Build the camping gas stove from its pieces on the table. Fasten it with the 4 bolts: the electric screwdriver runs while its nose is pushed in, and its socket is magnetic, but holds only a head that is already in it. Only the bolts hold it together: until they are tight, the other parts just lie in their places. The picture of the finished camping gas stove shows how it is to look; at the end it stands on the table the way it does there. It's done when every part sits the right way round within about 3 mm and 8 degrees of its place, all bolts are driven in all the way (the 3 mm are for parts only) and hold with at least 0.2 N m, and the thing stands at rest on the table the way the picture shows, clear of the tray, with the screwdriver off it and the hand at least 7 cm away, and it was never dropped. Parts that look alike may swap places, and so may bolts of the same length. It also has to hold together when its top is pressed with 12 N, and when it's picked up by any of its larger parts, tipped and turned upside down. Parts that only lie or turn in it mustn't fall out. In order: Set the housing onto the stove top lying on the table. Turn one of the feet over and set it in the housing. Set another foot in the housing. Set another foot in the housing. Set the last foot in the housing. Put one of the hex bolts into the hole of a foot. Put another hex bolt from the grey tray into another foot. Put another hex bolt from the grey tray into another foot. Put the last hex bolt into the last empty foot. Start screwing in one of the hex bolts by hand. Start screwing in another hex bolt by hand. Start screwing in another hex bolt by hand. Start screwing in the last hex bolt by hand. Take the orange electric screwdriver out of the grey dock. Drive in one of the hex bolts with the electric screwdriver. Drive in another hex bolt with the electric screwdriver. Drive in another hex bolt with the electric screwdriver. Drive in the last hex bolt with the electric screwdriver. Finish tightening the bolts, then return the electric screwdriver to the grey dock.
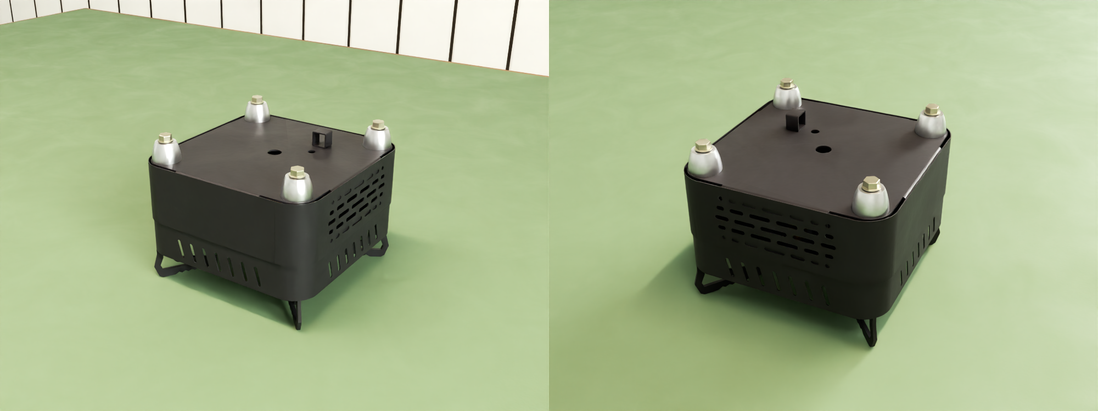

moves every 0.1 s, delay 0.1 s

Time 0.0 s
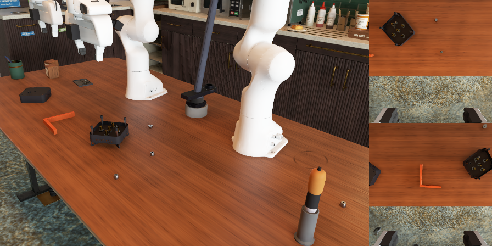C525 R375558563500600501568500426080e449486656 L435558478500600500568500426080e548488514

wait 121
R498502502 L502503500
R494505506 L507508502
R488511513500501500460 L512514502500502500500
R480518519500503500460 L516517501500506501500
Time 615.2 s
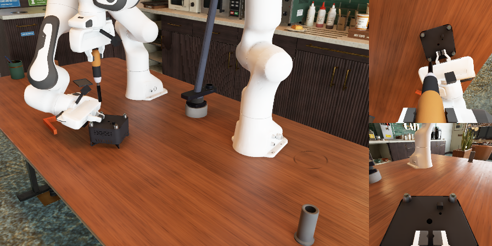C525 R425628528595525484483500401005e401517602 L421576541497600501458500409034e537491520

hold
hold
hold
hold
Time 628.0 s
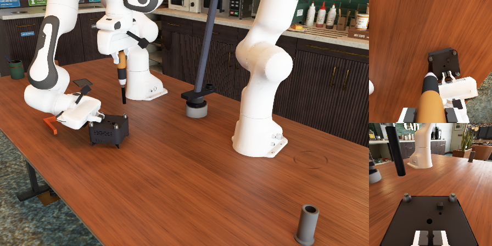C525 R425628528595525484483500401005e401517602 L444576538497600502458500409034e559486526

hold
hold
hold
hold
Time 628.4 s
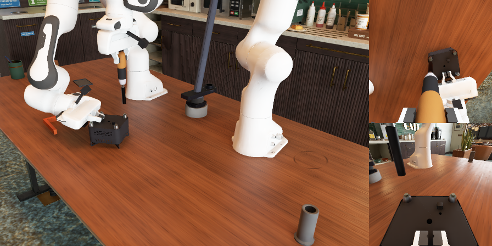C525 R425628528595525484483500401005e401517602 L444576538497600502458500409034e559486526

hold
hold
hold
hold
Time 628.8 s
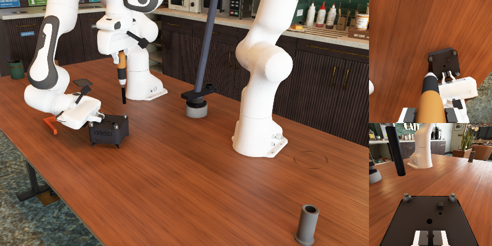C525 R425628528595525484483500401005e401517602 L444576538497600502458500409034e559486526

hold
hold
hold
hold
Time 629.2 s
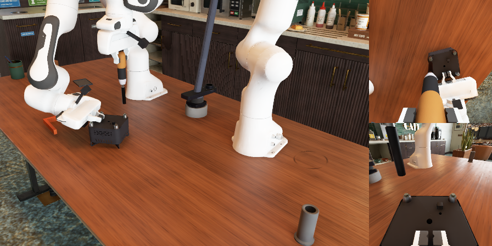C525 R425628528595525484483500401005e401517602 L444576538497600502458500409034e559486526

hold
hold
hold
hold
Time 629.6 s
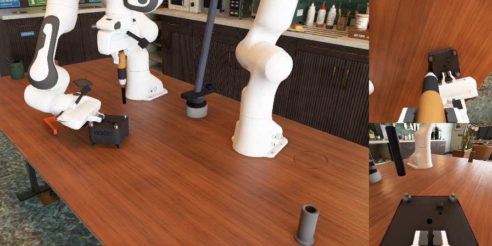C525 R425628528595525484483500401005e401517602 L444576538497600502458500409034e559486526

hold
hold
hold
hold
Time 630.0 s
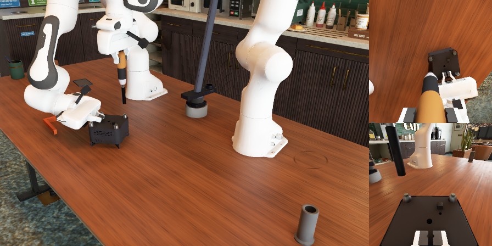C525 R425628528595525484483500401005e401517602 L444576538497600502458500409034e559486526

hold
L500501500
L500503500
L500509500
